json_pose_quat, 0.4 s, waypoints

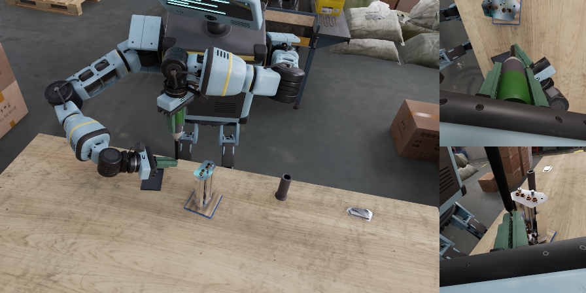R 392 -116 203, -33 91 -25, 94 34 0, 3. L 389 -105 364, -1 0 -100, 84 -54 0, 36. Base. Camera 1179 -15 1007, -74 5 -67, -1 100 8
{"right": {"position": [0.392, -0.116, 0.203], "rotation": [0.501, -0.454, -0.648, -0.352], "gripper": 0.003}, "left": {"position": [0.389, -0.105, 0.364], "rotation": [0.001, -0.877, -0.480, 0.002], "gripper": 0.036}, "base": [0.000, 0.000, 0.000]}

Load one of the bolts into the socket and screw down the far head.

{"right": {"position": [0.392, -0.116, 0.205], "rotation": [0.503, -0.452, -0.646, -0.353], "gripper": 0.000}, "left": {"position": [0.388, -0.105, 0.363], "rotation": [0.000, -0.939, -0.344, 0.002], "gripper": 0.027}}
